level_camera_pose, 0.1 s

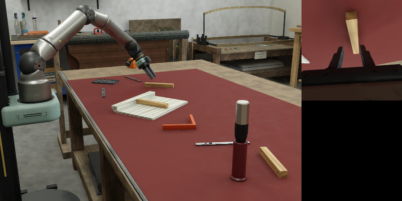R 5 431 2016, 57 81 -17, 28 1 96, 38. Base. Camera 496, 0 28 96, 100 2 0
R501608754557581483528501596038 B500500500

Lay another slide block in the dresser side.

R504611755566573482526500597038
